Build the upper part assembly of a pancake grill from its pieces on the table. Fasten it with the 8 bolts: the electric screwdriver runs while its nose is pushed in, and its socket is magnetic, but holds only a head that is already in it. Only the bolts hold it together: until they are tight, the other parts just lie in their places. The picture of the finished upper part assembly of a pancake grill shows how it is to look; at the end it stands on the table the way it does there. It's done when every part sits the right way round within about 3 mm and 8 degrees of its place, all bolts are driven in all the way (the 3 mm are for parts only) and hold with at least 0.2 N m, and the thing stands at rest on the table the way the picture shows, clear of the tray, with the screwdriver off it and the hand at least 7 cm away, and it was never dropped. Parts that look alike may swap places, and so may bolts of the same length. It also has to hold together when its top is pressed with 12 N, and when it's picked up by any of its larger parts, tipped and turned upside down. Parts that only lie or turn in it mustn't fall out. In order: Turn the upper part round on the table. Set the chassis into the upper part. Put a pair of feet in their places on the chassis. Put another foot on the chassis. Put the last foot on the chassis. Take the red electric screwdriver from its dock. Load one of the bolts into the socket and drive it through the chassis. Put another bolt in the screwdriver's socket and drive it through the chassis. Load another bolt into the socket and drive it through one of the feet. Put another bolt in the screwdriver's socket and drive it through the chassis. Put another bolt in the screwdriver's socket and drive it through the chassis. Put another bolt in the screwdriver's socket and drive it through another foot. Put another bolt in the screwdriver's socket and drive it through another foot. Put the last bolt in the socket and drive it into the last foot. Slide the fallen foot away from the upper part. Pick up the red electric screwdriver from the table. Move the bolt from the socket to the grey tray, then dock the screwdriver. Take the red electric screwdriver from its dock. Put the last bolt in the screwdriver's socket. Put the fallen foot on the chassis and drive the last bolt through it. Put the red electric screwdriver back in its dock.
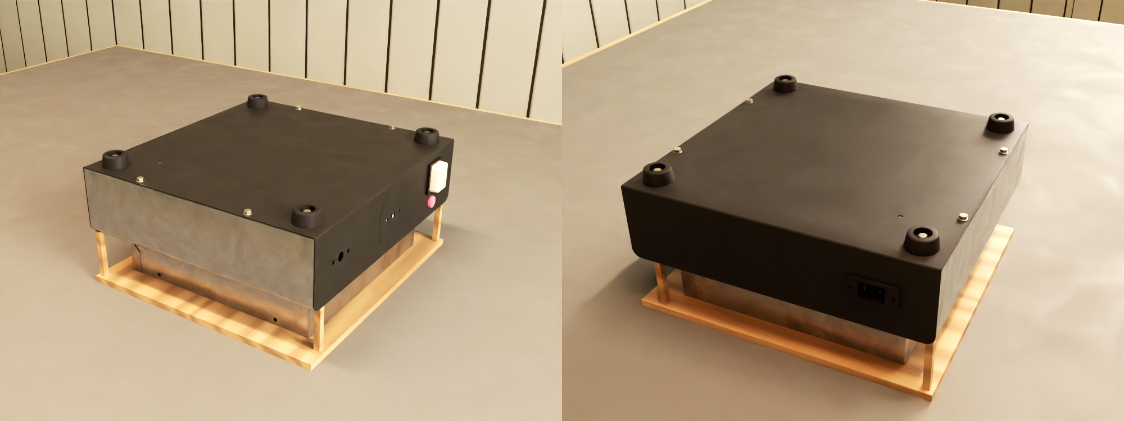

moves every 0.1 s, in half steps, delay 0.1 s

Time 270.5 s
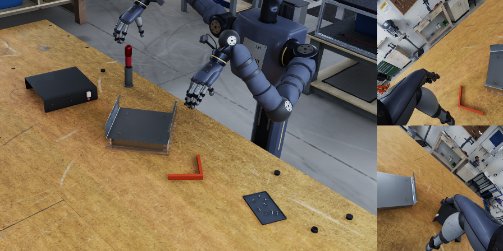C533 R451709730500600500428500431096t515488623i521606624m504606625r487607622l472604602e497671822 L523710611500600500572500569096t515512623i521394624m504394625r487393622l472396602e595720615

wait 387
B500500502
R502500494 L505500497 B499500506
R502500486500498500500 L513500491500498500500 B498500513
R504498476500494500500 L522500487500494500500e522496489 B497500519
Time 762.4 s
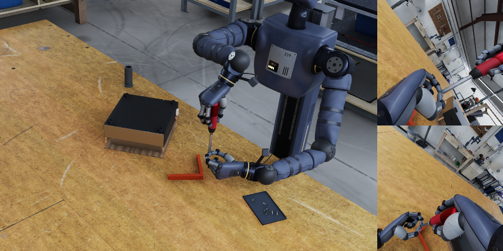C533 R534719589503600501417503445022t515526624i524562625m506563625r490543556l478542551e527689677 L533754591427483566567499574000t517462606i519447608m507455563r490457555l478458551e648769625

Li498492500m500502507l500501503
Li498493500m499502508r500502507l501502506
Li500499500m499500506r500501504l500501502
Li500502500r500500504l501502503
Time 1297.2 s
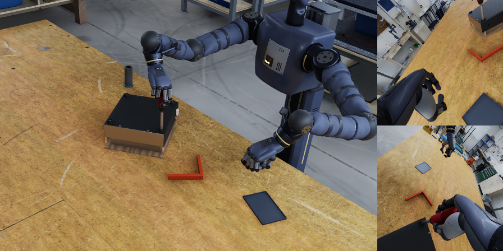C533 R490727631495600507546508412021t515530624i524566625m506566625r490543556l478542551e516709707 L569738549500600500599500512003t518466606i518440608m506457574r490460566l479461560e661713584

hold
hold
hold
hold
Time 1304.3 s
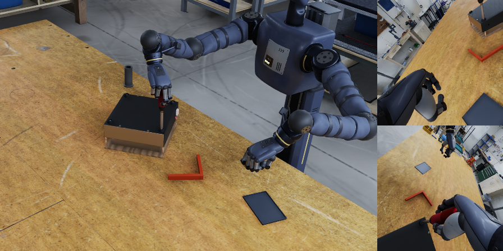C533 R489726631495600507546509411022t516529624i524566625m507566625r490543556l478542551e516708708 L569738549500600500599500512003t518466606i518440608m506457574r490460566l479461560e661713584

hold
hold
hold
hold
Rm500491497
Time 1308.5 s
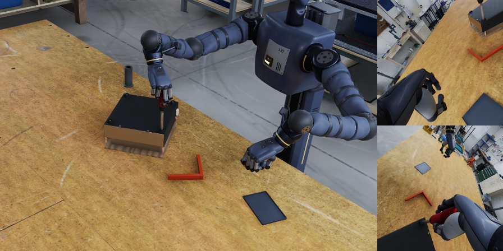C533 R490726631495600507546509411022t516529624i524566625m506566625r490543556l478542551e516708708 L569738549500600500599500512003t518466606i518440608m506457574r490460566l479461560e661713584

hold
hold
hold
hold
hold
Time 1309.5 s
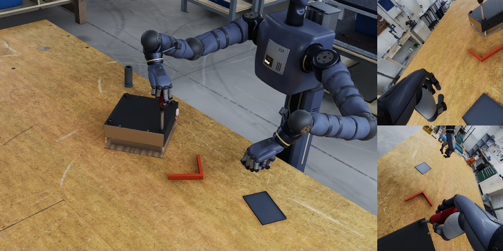C533 R490726631495600507546509411022t516529624i524566625m506566625r490543556l478542551e516708708 L569738549500600500599500512003t518466606i518440608m506457574r490460566l479461560e661713584

hold
hold
hold
hold
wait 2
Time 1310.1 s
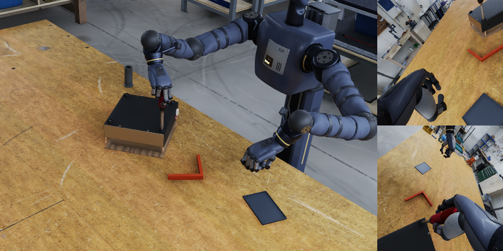C533 R490726631495600507546509411022t516529624i524566625m506566625r490543556l478542551e516708708 L569738549500600500599500512003t518466606i518440608m506457574r490460566l479461560e661713584

hold
Rm500490496
hold
hold
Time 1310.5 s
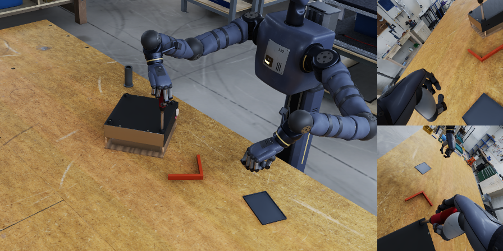C533 R490726631495600507546509411022t516529624i524566625m506566625r490543556l478542551e516708708 L569738549500600500599500512003t518466606i518440608m506457574r490460566l479461560e661713584

hold
hold
hold
hold
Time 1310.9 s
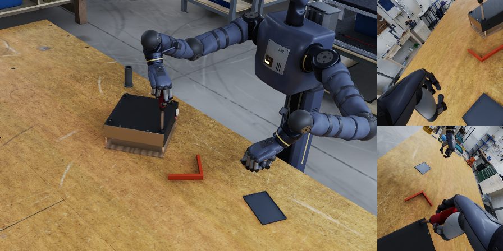C533 R490726631495600507546509411022t516529624i524566625m507566625r490543556l478542551e516708708 L569738549500600500599500512003t518466606i518440608m506457574r490460566l479461560e661713584

hold
hold
hold
hold
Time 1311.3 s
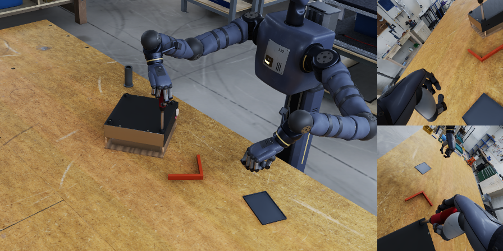C533 R490726631495600507546509411022t516529624i524566625m507566625r490543556l478542551e516708708 L569738549500600500599500512003t518466606i518440608m506457574r490460566l479461560e661713584

hold
R499498502m499490496
R497500503
R495498505
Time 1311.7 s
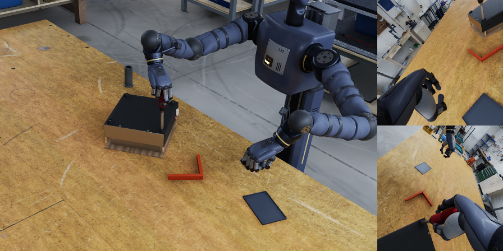C533 R490726631495600507546509411022t516529624i524566625m507566625r490543556l478542551e516708708 L569738549500600500599500512003t518466606i518440608m506457574r490460566l479461560e661713584

Rt502522493
R498496501
R500494500
R502490501
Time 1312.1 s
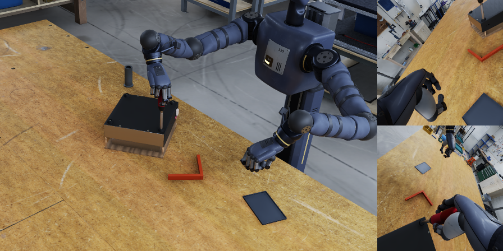C533 R489726631495600507546509411022t516529624i524566625m506566625r490543556l478542551e516707708 L569738549500600500599500512003t518466606i518440608m506457574r490460566l479461560e661713584

R502486501
R500484500
R500484500
R502482501
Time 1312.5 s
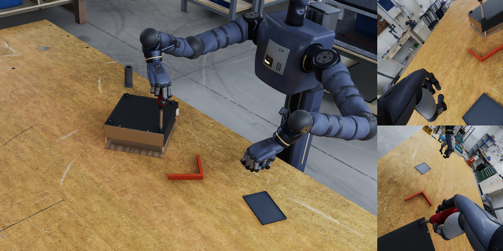C533 R489724631495600507546509411022t516529624i524566625m506566625r490543556l478542551e516706707 L569738549500600500599500512003t518466606i518440608m506457574r490460566l479461560e661713584

R501480502
R501478502
R500478500
R500482500
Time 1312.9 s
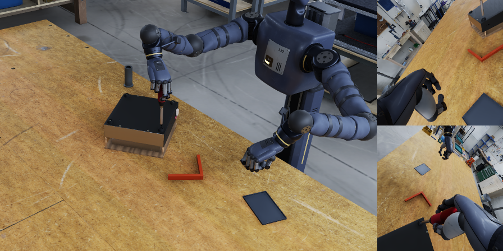C533 R489720631495600507546509411022t516529624i524566625m506566625r490543556l478542551e516703707 L569738549500600500599500512003t518466606i518440608m506457574r490460566l479461560e661713584

R502486501
R502490501
hold
R499496502
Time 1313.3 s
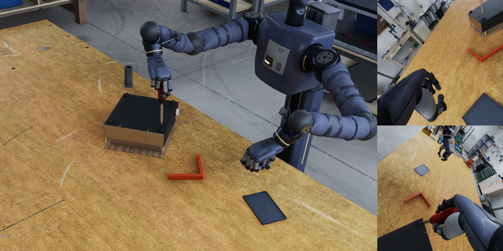C533 R489718631495600507546509411022t516529624i524566625m506566625r490543556l478542551e516701706 L569738549500600500599500512003t518466606i518440608m506457574r490460566l479461560e661713584

Rt501522492
hold
hold
hold
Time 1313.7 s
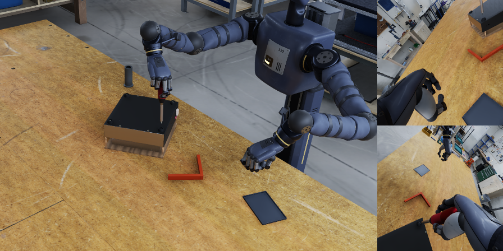C533 R489717631495600507546509411022t515529624i524566625m506566625r490543556l478542551e516701706 L569738549500600500599500512003t518466606i518440608m506457574r490460566l479461560e661713584

hold
hold
hold
hold
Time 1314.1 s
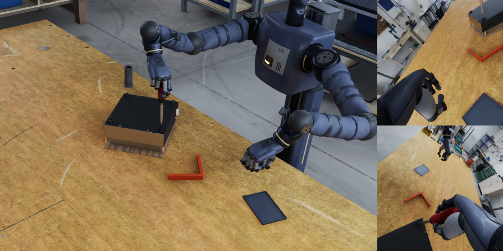C533 R489718631495600507546509411022t515529624i524566625m506566625r490543556l478542551e516701706 L569738549500600500599500512003t518466606i518440608m506457574r490460566l479461560e661713584

hold
hold
hold
hold
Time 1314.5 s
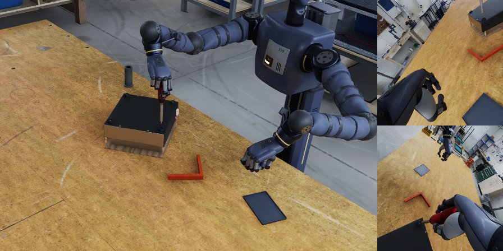C533 R489718631495600507546509411022t515529624i524566625m506566625r490543556l478542551e516701706 L569738549500600500599500512003t518466606i518440608m506457574r490460566l479461560e661713584

hold
hold
hold
hold
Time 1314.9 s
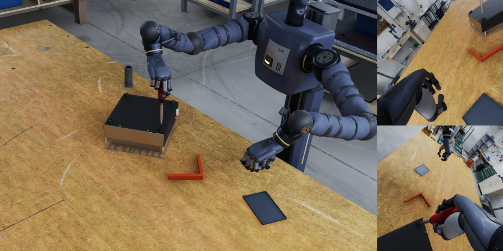C533 R489718631495600507546509411022t515529624i524566625m506566625r490543556l478542551e516701706 L569738549500600500599500512003t518466606i518440608m506457574r490460566l479461560e661713584

hold
hold
hold
hold
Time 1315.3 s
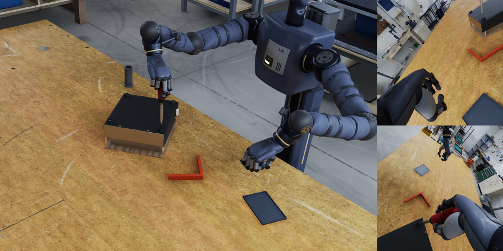C533 R489718631495600507546509411022t515529624i524566625m506566625r490543556l478542551e516701706 L569738549500600500599500512003t518466606i518440608m506457574r490460566l479461560e661713584

hold
hold
hold
hold
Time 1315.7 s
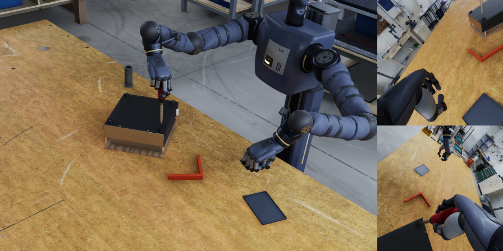C533 R489718631495600507546509411022t515529624i524566625m506566625r490543556l478542551e516701706 L569738549500600500599500512003t518466606i518440608m506457574r490460566l479461560e661713584

hold
hold
hold
hold
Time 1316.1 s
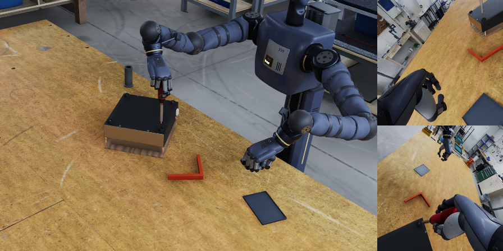C533 R489718631495600507546509411022t515529624i524566625m506566625r490543556l478542551e516701706 L569738549500600500599500512003t518466606i518440608m506457574r490460566l479461560e661713584

hold
hold
hold
hold
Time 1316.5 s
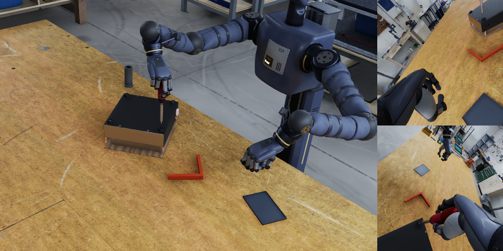C533 R489718631495600507546509411022t515529624i524566625m506566625r490543556l478542551e516701706 L569738549500600500599500512003t518466606i518440608m506457574r490460566l479461560e661713584

hold
hold
hold
hold
